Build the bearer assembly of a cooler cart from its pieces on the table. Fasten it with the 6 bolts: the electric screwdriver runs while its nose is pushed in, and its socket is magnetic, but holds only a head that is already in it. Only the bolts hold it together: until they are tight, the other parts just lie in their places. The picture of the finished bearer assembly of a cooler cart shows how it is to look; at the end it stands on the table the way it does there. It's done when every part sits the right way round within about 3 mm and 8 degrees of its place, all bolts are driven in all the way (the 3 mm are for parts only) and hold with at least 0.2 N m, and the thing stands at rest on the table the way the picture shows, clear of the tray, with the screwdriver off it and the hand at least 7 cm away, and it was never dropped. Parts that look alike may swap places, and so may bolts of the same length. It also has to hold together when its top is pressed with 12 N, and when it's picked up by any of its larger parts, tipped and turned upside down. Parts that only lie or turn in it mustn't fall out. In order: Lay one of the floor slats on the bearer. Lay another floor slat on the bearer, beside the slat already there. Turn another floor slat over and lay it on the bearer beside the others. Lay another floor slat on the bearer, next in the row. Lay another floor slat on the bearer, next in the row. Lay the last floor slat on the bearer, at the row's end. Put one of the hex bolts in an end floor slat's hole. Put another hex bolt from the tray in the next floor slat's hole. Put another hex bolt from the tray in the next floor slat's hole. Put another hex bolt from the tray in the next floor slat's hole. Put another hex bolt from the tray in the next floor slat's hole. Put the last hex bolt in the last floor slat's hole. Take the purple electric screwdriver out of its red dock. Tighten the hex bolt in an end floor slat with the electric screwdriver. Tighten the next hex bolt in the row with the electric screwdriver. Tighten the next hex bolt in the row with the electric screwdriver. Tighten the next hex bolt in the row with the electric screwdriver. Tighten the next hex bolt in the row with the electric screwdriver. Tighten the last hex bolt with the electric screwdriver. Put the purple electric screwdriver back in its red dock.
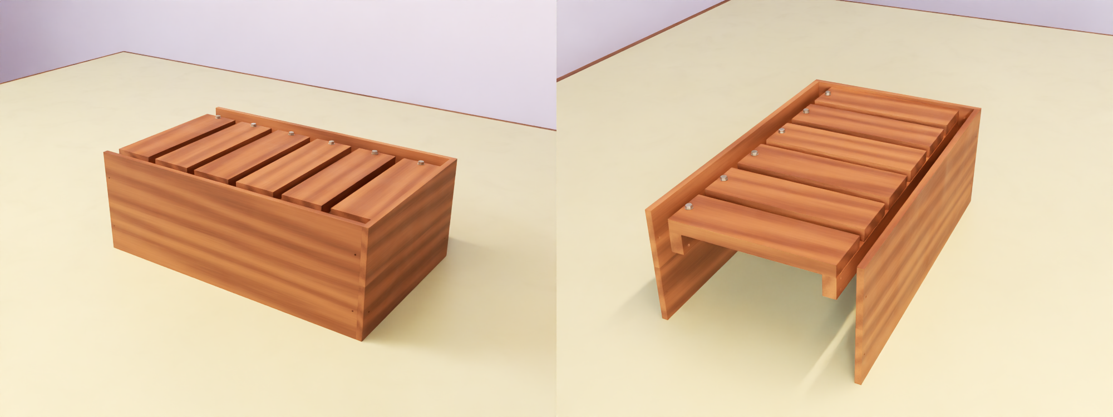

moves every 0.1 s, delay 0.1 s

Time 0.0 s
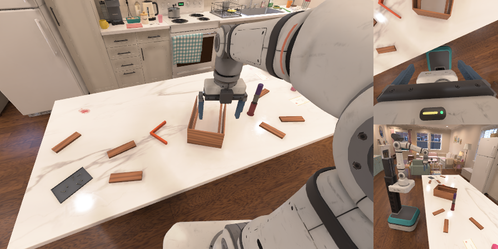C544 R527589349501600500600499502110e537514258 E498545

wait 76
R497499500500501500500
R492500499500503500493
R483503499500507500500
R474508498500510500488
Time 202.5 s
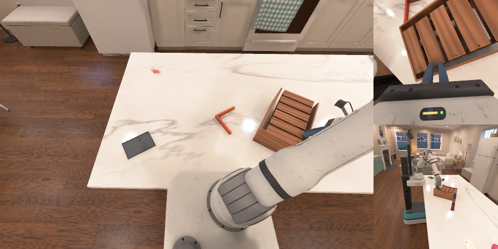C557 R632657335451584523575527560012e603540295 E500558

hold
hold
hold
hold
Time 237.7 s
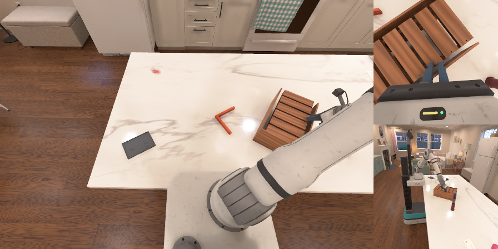C557 R646657357486587547592494540012e600538299 E500558

hold
hold
hold
hold
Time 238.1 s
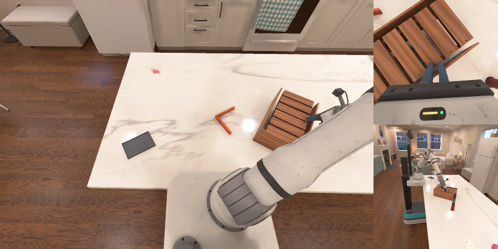C557 R646657357486587547592494540012e600538299 E500558

hold
hold
hold
hold
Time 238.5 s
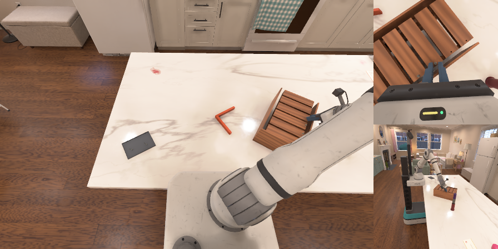C557 R646657357486587547592494540012e600538299 E500558

hold
hold
hold
hold
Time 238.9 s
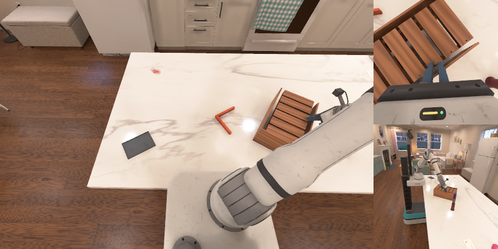C557 R646657357486587547592494540012e600538299 E500558

hold
hold
hold
hold
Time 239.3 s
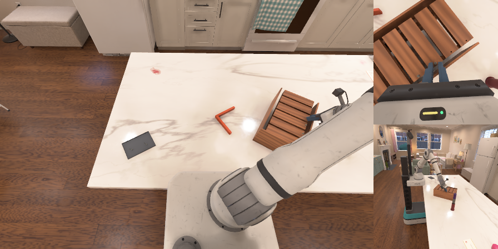C557 R646657357486587547592494540012e600538299 E500558

hold
hold
R500498500
R500496500
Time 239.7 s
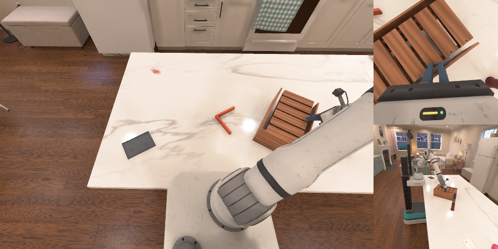C557 R646657357486587547592494540012e600538299 E500558

R500492500
R500486500
R500482500
R500481500
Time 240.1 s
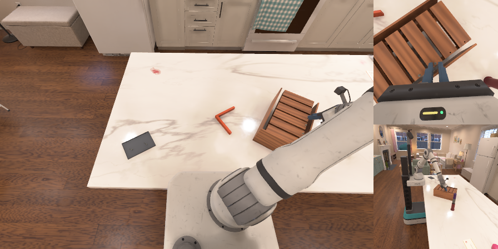C557 R646654357486587547592493540012e598537298 E500558

R500482500
R500487500
R500492500
hold
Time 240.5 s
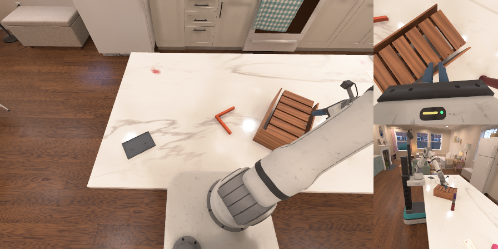C557 R646647357486587547592493540012e595533297 E500558

hold
hold
hold
hold
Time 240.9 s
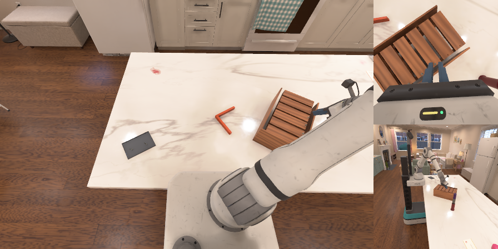C557 R646646357486587547592494540012e595533296 E500558

hold
B499500500
B491500500
B478500500
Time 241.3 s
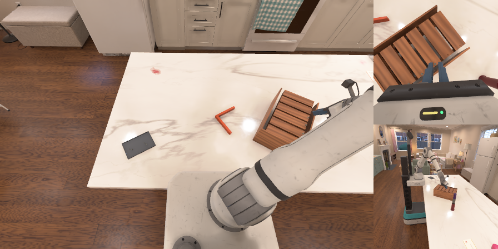C557 R646646357486587547592494540012e595533296 E500558

B468500500
B464500499
B467500499
B477500499
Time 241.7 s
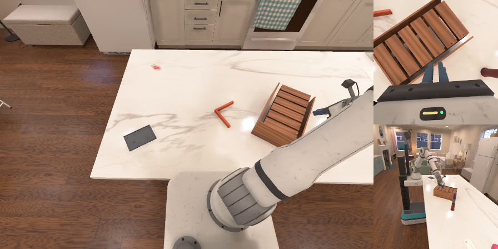C557 R646646357486587547592493540012e595533297 E500558

hold
R500501502
hold
hold
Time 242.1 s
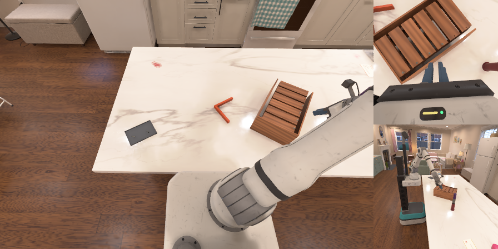C557 R646646357486587547592494540012e595533296 E500558

hold
hold
hold
hold
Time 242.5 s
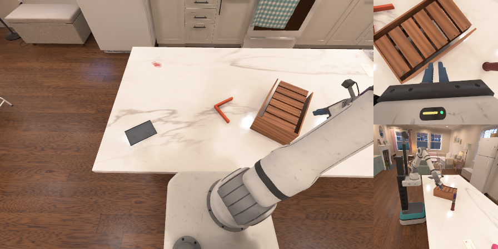C557 R646646357486587547592494540012e595533296 E500558

hold
hold
B500500500
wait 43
R497498501500501501500
R493496502500503502500
R484495504501505505500
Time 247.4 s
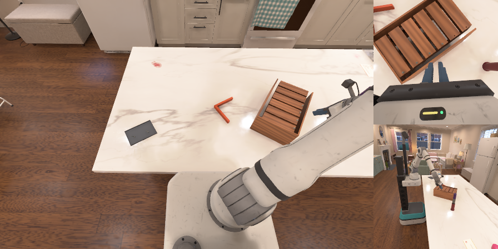C557 R646646357486587547592494539012e594533296 E500558

R475494506501508509500
R464494509501511512500
R455495510500514515500
R450497510500515518500
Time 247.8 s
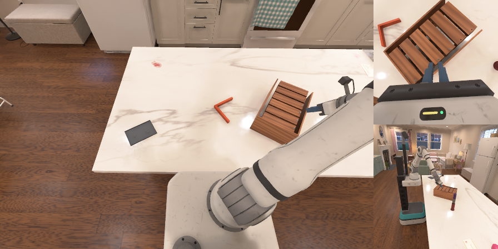C557 R636644360481585550596505528012e590530296 E500558

R448500510499516519500
R448502509498516519500
R447503508497515520500
R447503507496514520500
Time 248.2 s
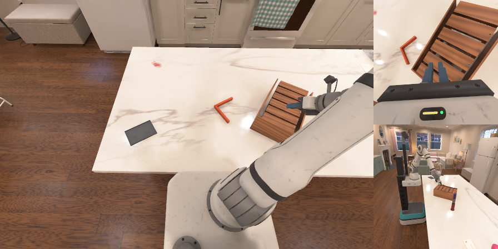C557 R614643364472579554595531505012e583526298 E500558

R447504506495514520500
R448505505494513519500
R450505504493512518500
R453505503493511517500
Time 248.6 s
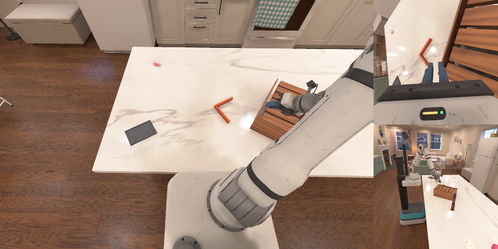C557 R589645367460573555579558481012e576524302 E500558

R455505502493510516500
R458505502493509514500
R460505501493508513500
R461505500493507513500
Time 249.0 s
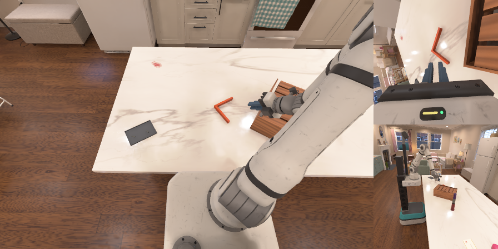C557 R573647368453570554563570465012e573524305 E500558

R463505499493506512500
R464505499493506511500
R464505499493506511500
R463506499492506510500
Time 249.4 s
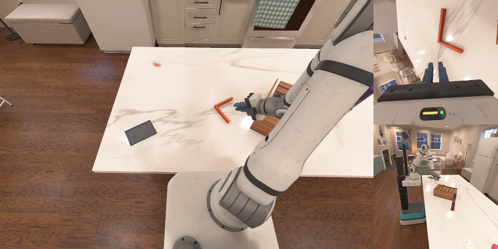C557 R556650368446567552546575452012e569525309 E500558

R462506499491506510500
R460506498491505510500
R458506497490505510500
R455507497489505510500
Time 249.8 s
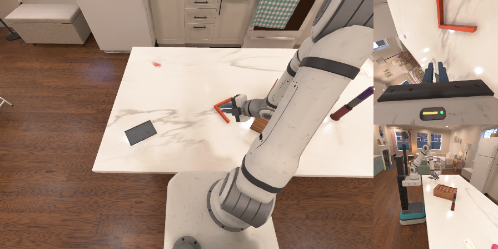C557 R538653368440564548528573437012e561527317 E500558

R453508496489505511500
R451508496488505510500
R450509496487505510500
R447509494488505509500
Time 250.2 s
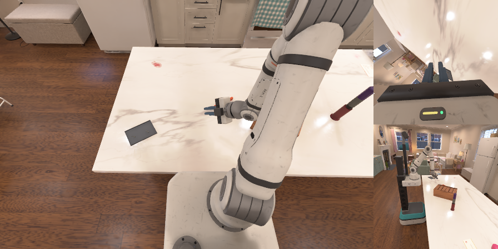C557 R517656367434563541512563423012e550529324 E500558

R447509493488505509500
R448509492488504508500
R448510491488504507500
R448510491488504507500
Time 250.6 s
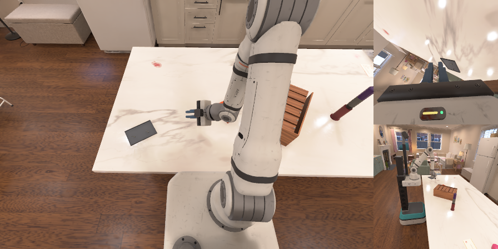C557 R498660364430562535501551414012e539532329 E500558

R448511490488504506500
R449511489489504506500
R449510489489504506500
R449510489490505506500
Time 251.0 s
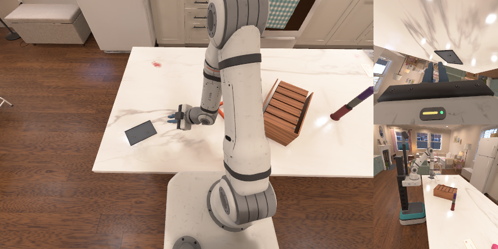C557 R476665360426561529492534406012e521537332 E500558

R450511488490505505500
R452511488491505505500
R456511488491504504500
R461511489492504504500
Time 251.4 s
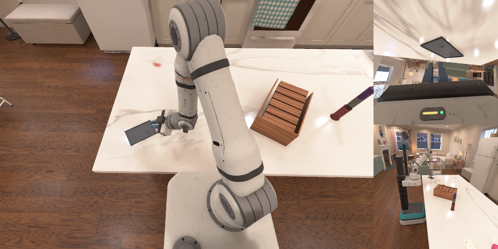C557 R452670354423559525482517403012e499544330 E500558

R465511490493504504500
R470511491493504503500
R474511492494504502500
R480511494495504502500
